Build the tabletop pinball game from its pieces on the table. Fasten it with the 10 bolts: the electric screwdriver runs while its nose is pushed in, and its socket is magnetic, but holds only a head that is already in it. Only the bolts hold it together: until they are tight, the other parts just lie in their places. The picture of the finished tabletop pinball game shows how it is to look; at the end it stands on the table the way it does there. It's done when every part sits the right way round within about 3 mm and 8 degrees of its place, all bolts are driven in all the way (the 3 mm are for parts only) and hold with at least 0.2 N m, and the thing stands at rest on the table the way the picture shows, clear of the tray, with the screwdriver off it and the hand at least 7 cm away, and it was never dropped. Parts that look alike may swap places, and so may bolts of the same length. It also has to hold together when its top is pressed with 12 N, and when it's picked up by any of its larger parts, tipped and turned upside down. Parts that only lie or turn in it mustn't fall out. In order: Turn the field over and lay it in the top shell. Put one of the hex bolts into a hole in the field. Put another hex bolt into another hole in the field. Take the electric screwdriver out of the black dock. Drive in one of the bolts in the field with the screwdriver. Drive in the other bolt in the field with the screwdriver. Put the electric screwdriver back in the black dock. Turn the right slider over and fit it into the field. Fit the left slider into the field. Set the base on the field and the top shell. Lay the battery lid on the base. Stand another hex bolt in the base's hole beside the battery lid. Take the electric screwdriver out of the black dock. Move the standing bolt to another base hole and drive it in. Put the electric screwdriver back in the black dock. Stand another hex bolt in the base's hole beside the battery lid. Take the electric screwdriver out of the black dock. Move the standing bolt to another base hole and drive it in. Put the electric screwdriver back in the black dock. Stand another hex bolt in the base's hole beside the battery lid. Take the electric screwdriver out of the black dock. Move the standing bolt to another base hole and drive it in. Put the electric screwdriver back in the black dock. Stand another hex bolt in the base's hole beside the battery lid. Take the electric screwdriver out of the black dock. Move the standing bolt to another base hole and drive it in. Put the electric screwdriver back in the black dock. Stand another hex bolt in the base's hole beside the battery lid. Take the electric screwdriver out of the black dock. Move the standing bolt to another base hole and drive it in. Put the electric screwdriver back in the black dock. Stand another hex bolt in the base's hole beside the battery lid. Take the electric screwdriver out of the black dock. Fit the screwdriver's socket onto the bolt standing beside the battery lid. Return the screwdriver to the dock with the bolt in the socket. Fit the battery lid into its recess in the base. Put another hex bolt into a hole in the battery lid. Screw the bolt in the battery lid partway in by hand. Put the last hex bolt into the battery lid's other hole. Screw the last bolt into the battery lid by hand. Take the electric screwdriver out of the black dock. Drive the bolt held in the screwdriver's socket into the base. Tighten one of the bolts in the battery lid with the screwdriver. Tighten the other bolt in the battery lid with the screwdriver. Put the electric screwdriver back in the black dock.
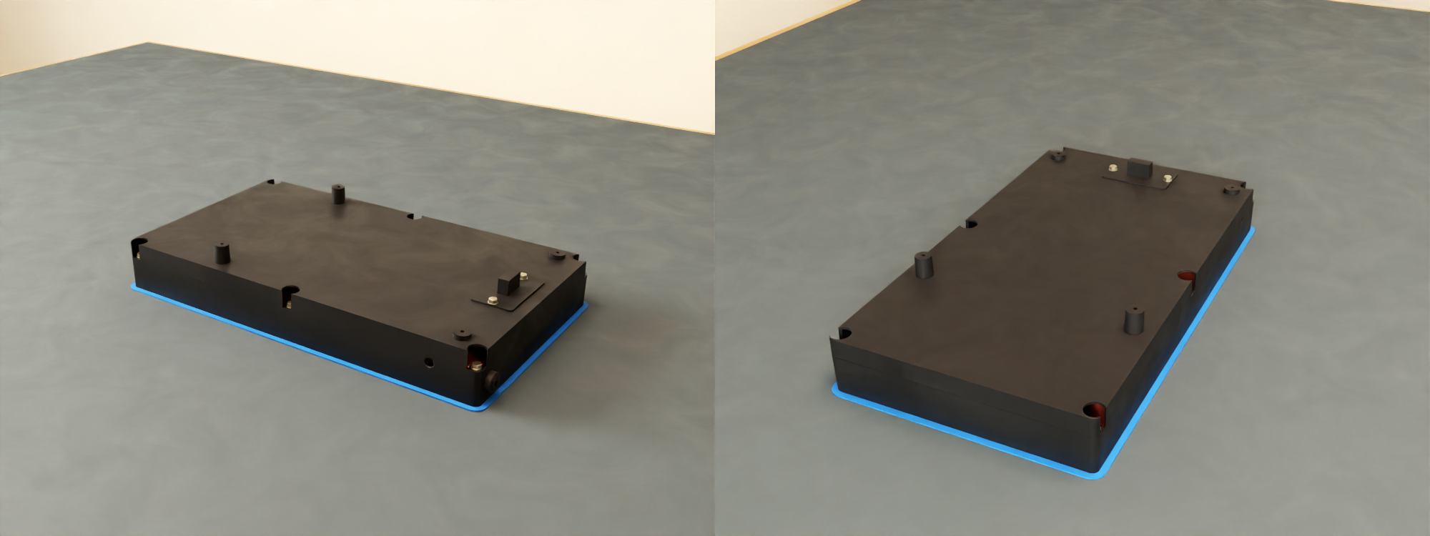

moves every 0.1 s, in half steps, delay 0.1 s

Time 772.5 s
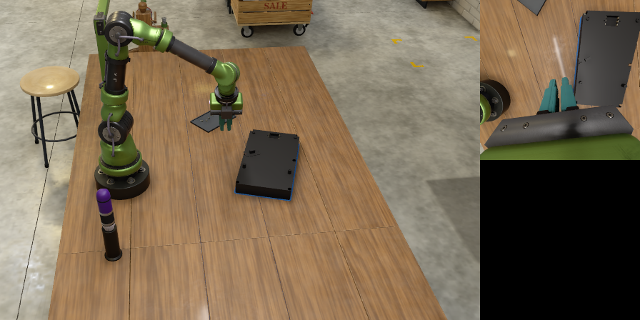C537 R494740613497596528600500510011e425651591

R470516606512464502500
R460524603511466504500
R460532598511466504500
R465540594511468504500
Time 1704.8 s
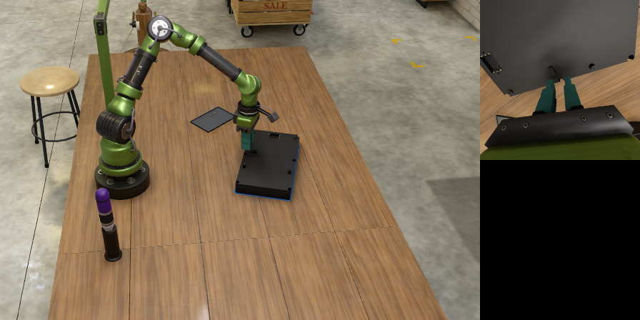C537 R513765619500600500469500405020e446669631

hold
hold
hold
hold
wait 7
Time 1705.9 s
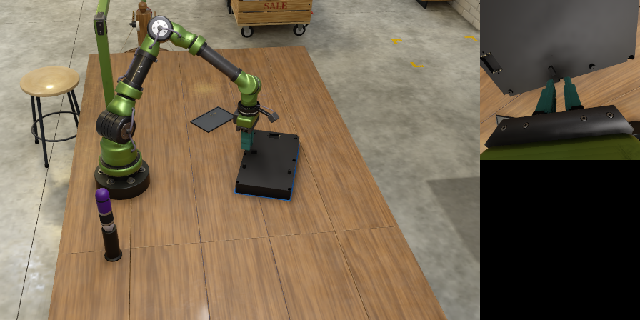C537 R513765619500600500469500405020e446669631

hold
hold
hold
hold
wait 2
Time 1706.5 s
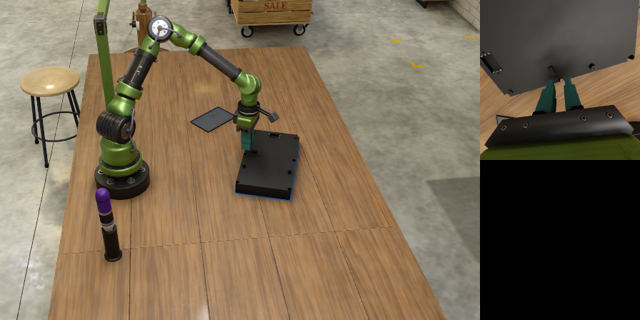C537 R513765619500600500469500405020e446669631

hold
hold
hold
R504502501500494500494e503506505
R513508500500478500500e513516513
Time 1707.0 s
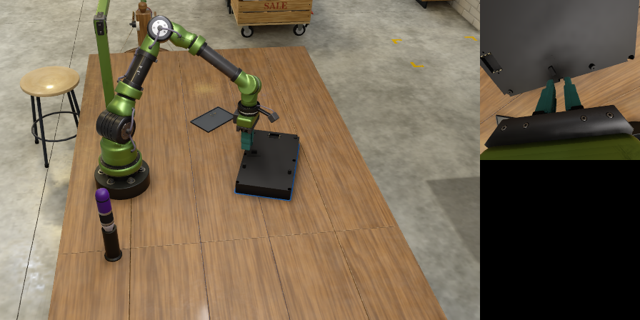C537 R513765619500600500469500405020e446669631

R521516500500464500500
R523524499502458501504
R521526500500462500500
R510522503501478498500
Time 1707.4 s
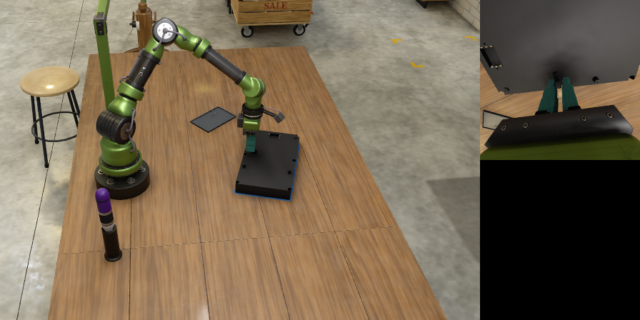C537 R516768619500600500491500400014e450672632

R499518504
R494520504
R494522504
hold
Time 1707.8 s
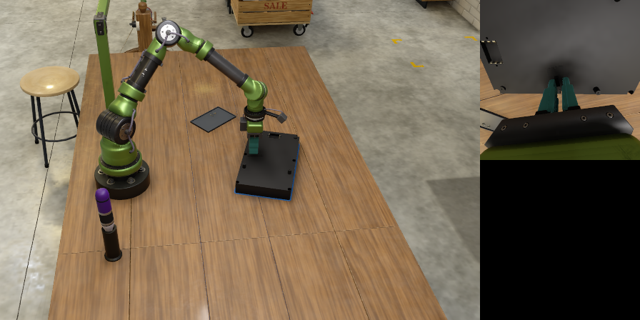C537 R518769620501600501501501400014e451673631

R492522504
hold
hold
R492522504499500504500
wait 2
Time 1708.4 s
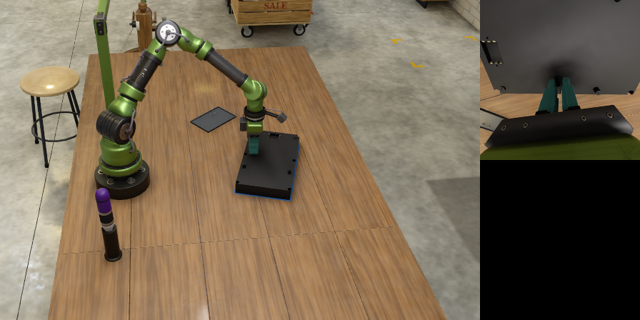C537 R518769620501600501501501400014e451673631

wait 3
R494520504
R496512501
R498508499
hold
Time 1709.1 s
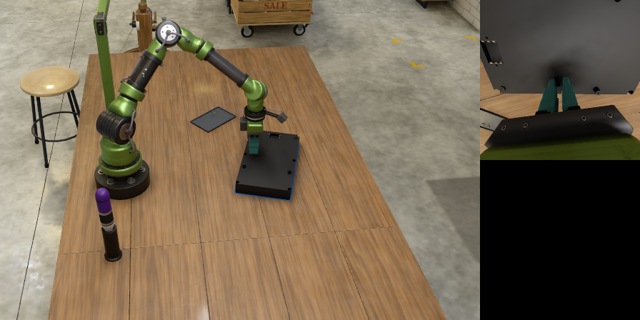C537 R518769620501600501502501400014e452673631

hold
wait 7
R497508501
R497506501
R497506501500500500496
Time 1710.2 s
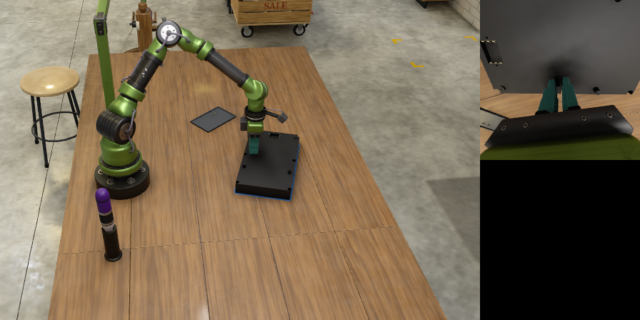C537 R518769620500600501502501400014e452673631

hold
hold
R497506501497502501505
R498506499497502501505
R497506497500502500505
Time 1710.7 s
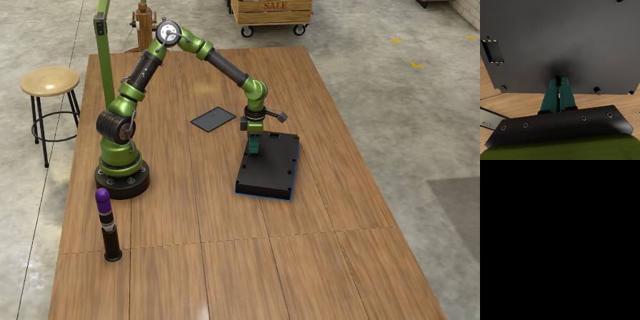C537 R518769620500600501502501400009e452673632

R497506497500502500505
R496506499499500502505
R498506499499500502505
R498506499500502500490
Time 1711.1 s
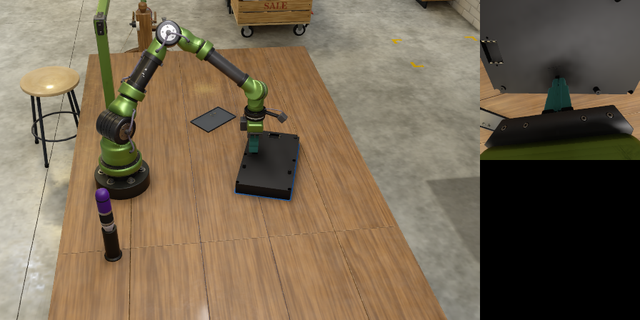C537 R518769620500600501502501400000e452673631

hold
hold
hold
hold
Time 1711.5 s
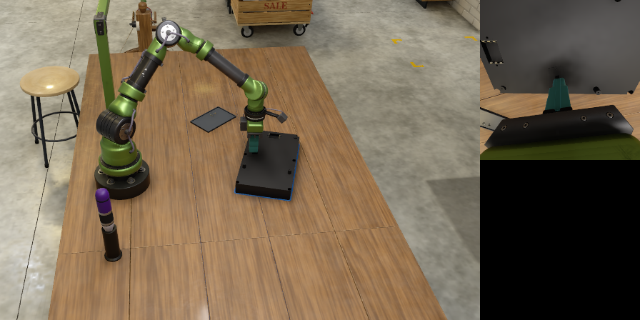C537 R518769620501600501502501400000e452673631

hold
R498506499499500502520
hold
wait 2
R497506503
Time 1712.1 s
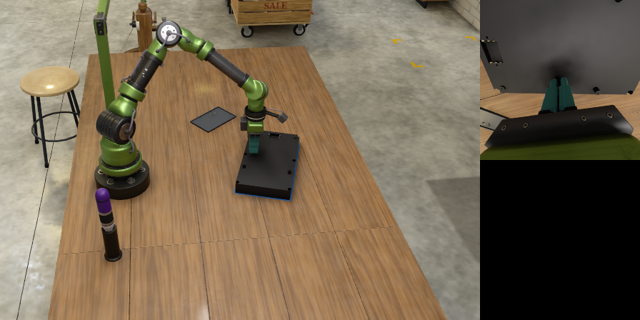C537 R518769619500600501502501400015e452673631

hold
hold
hold
hold
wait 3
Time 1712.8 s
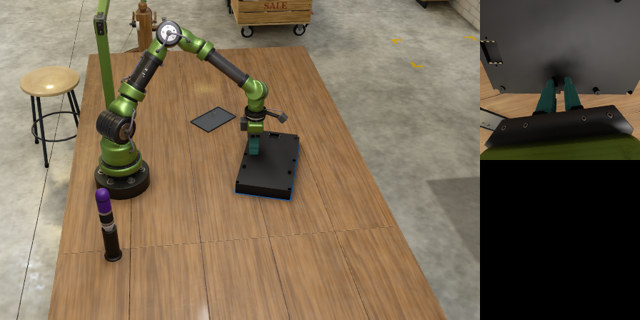C537 R518769620500600501502501400020e452673631

hold
hold
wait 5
R497504501
R497492503
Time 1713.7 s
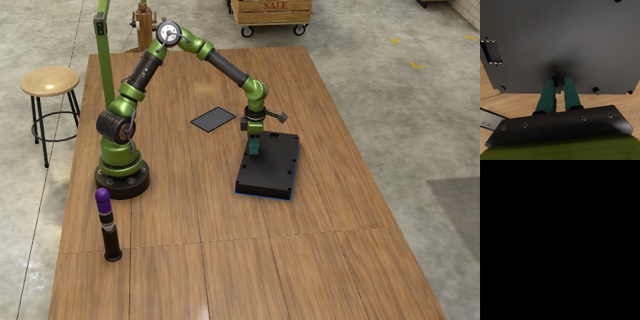C537 R518769620500600501502501400020e452673631

R495478503
R489464503
R480462502
R478480503
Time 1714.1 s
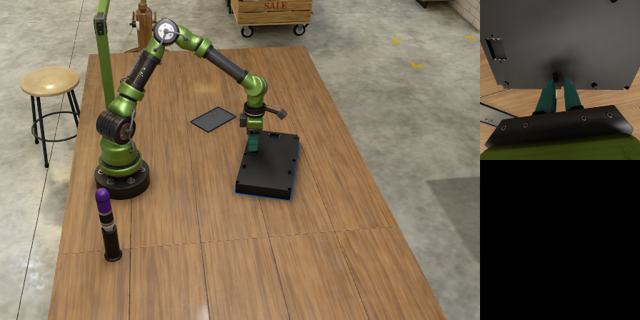C537 R517765620500600501502501400020e449671630

R480502502
R487514500
R496516501
R500510500
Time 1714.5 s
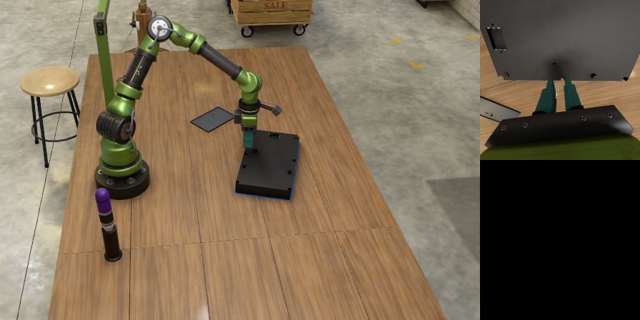C537 R513764620500600501502501400020e446668630

R500504500
hold
hold
hold
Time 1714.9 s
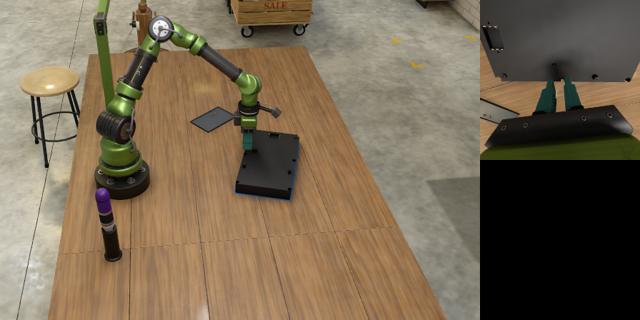C537 R513765620500600501502501400020e446669630

hold
hold
hold
hold
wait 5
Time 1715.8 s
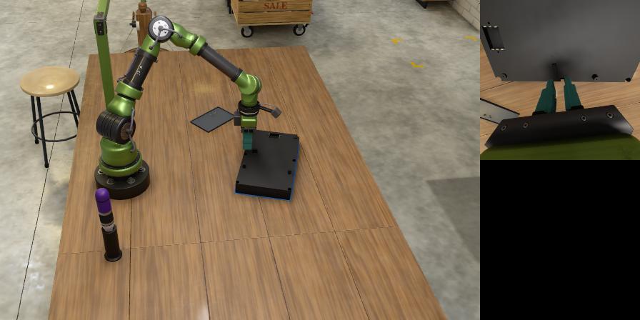C537 R513765621500600501502501400020e446669630

hold
hold
hold
hold
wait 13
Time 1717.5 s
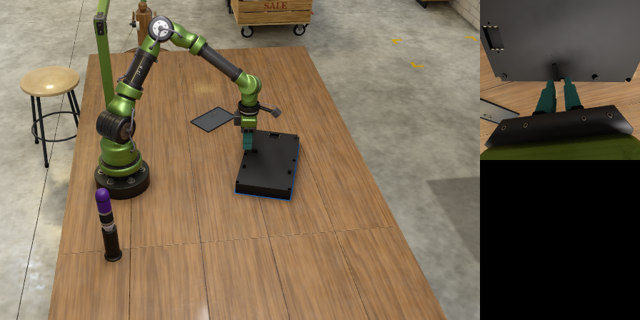C537 R513765621500600501502501400020e446669630

hold
hold
hold
hold
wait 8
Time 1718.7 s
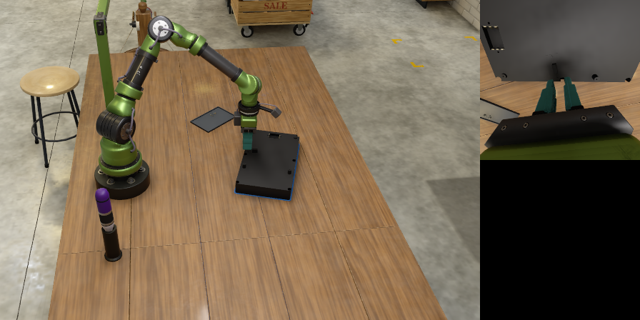C537 R513765621500600501502501400020e446669630

hold
hold
hold
hold
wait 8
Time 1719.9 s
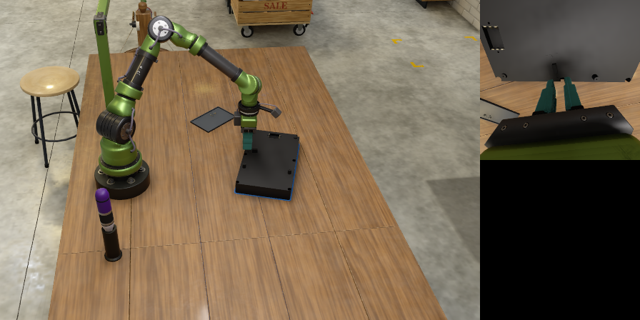C537 R513765621500600501502501400020e446669630

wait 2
R504502499500500500494
R516508501500496500500
R528514505500492500500
R532520506500490500500
R528522505501492498500
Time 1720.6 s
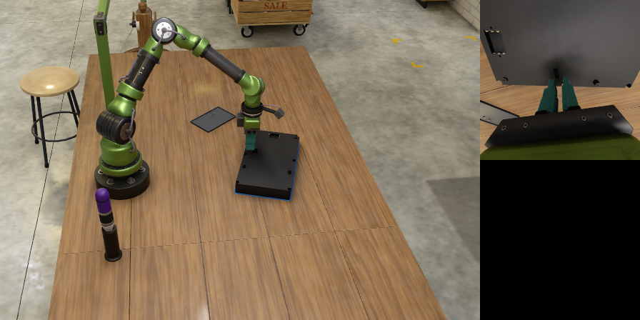C537 R516767621500600501505501400014e449671631

R514520502
R501516503500498500500
R496512501
R498506499
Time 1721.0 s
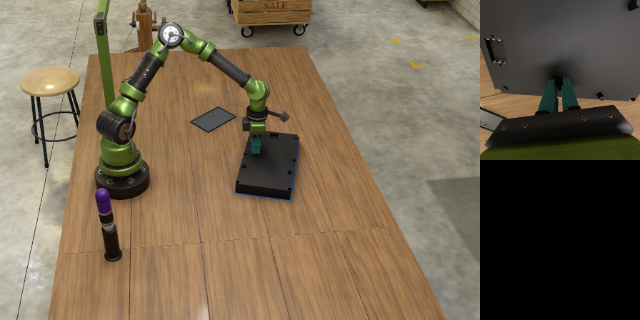C537 R519771622500600501509501400014e453674632

hold
hold
hold
hold
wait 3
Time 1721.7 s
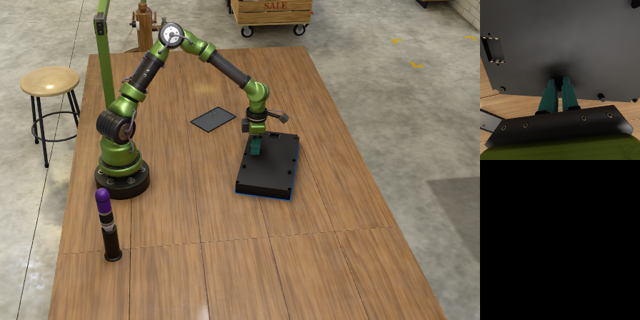C537 R519772622500600501509501400014e453674632

hold
hold
hold
R500502500
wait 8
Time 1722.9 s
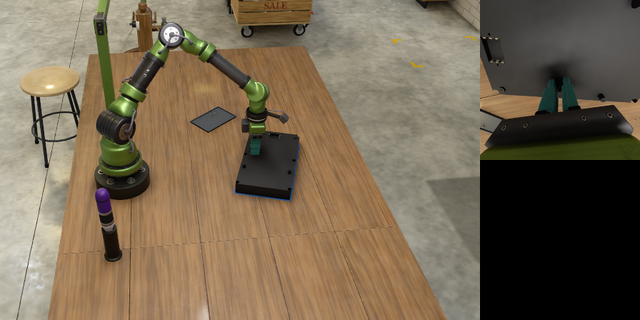C537 R519772622500600501509501400014e453675632

hold
hold
R500500500
R500498500500500500496
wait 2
R500500500500500500497
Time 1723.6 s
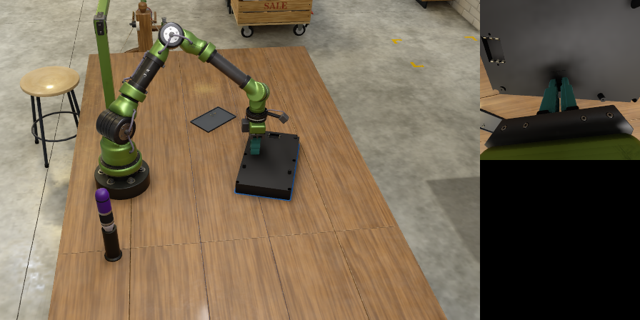C537 R519772622500600501509501400010e453674632

hold
R500500500500500500497
hold
hold
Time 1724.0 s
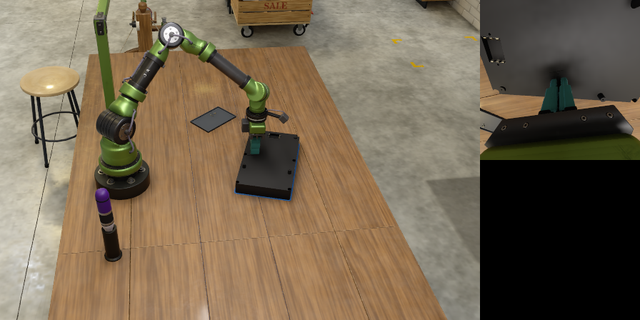C537 R519772622500600501509501400007e453674632

hold
hold
hold
hold
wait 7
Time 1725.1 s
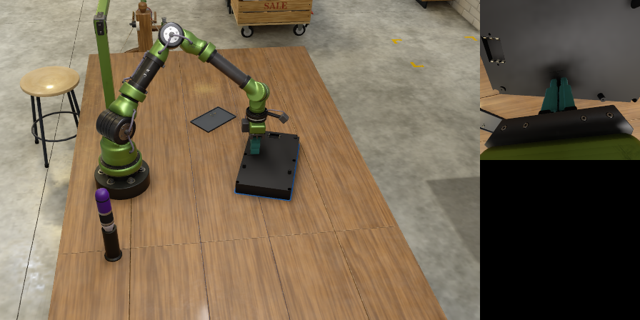C537 R519772622500600501509501400007e453674632

hold
R500494500
R501482503
R510478514500504500500
R521486534500510500500
R529494554500516500500
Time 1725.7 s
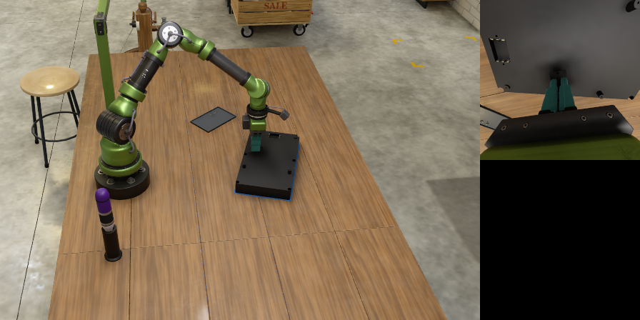C537 R520769623500600501507501400007e453674632

R533496566500520500500
R533496566500520500500
R534496557500518500500
R531496548500514500500
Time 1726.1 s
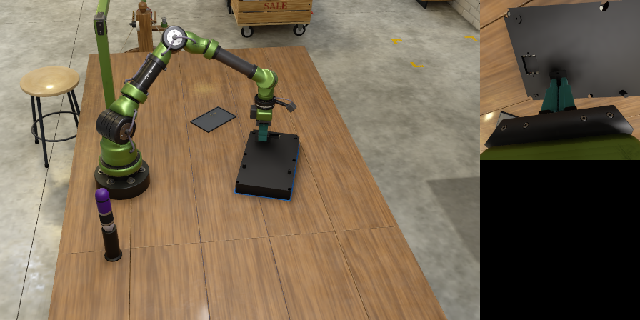C537 R527767636500600500494500400007e455681638

R525498540500512500500
R517500531500510500500
R512502523500506500500e506520513
R506502513502504501500
